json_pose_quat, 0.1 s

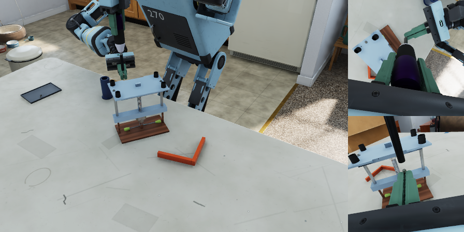R 469 114 168, 57 81 -15, 82 -58 0, 2. L 476 123 354, 0 -2 -100, -96 -28 1, 37. Base. Camera 1160 980 762, -61 -54 -58, -66 75 -1
{"right": {"position": [0.469, 0.114, 0.168], "rotation": [0.301, -0.674, -0.349, -0.578], "gripper": 0.002}, "left": {"position": [0.476, 0.123, 0.354], "rotation": [0.009, 0.801, -0.599, 0.006], "gripper": 0.037}, "base": [0.000, 0.000, 0.000]}

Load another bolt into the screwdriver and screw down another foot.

{"right": {"gripper": 0.000}, "left": {"position": [0.476, 0.123, 0.343], "rotation": [0.009, 0.801, -0.599, 0.007], "gripper": 0.001}}
